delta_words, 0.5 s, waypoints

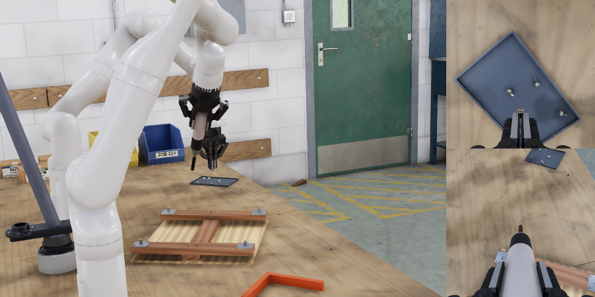R -76 284 1687, -19 82 55, 98 18 8, 32. L -65 514 2162, 0 100 -1, -89 0 -45, 2. Camera 584, -1 21 98, 100 5 0

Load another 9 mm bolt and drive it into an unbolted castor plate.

R up 1 tipaway 0 close 32 L left 48 up 37 near 192 tipnear 25 ccw 2 tipright 6 close 1
